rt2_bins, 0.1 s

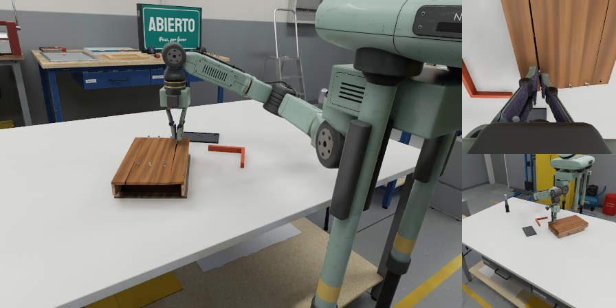R 722 184 96, -1 -2 -100, 60 80 -2, 6. Base. Camera -174 598 460, 75 -53 -40, -56 -83 5

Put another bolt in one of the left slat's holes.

0 128 128 128 128 128 128 240 128 128 128
